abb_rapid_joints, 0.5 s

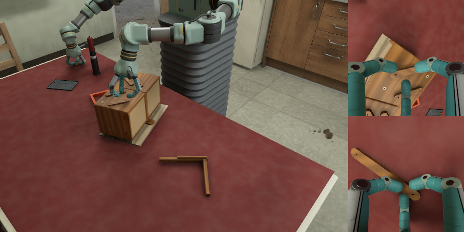R joints 71 55 -110 49 -114 78 106, 445 -624 1, -19 -26 -95, 57 76 -32, 17, tips 0 -15 129, 16 6 131, -16 6 131. L joints 89 25 -91 72 -131 90 21, 677 160 220, 32 0 -95, 95 -1 32, 34, tips 0 25 133, 22 -12 132, -22 -13 133. Torso joints 398. Base. Camera 1214 945 835, -58 -54 -61, -68 73 -1
T_ROB_R: MoveAbsJ [70.9,54.7,-110.0,49.4,-114.0,77.7,105.7], vmax, fine, tool0;
T_ROB_R: g_MoveTo 16.9;
T_ROB_R: Set_thumb [0.0,-15.2,129.4];
T_ROB_R: Set_index [15.9,5.6,130.6];
T_ROB_R: Set_middle [-16.2,5.7,130.8];
T_ROB_L: MoveAbsJ [88.7,25.1,-90.6,72.0,-131.3,90.0,21.5], vmax, fine, tool0;
T_ROB_L: g_MoveTo 34.1;
T_ROB_L: Set_thumb [0.0,25.0,132.7];
T_ROB_L: Set_index [21.6,-12.1,132.2];
T_ROB_L: Set_middle [-21.9,-12.8,133.1];
Set_torso [398.2];
Set_base [0.0,0.0,0.0];

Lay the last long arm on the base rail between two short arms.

T_ROB_R: MoveAbsJ [73.7,56.6,-111.0,53.2,-115.7,79.9,106.5], vmax, fine, tool0;
T_ROB_R: g_MoveTo 2.4;
T_ROB_R: Set_thumb [0.0,-15.1,129.5];
T_ROB_R: Set_index [9.7,5.6,127.7];
T_ROB_R: Set_middle [-8.8,4.9,127.2];
T_ROB_L: MoveAbsJ [89.5,30.8,-90.6,80.2,-131.4,91.5,23.3], vmax, fine, tool0;
T_ROB_L: g_MoveTo 34.4;
T_ROB_L: Set_thumb [0.0,25.4,132.7];
T_ROB_L: Set_index [21.7,-12.1,132.1];
T_ROB_L: Set_middle [-21.7,-12.6,133.0];
Set_base [0.0,0.1,0.0];
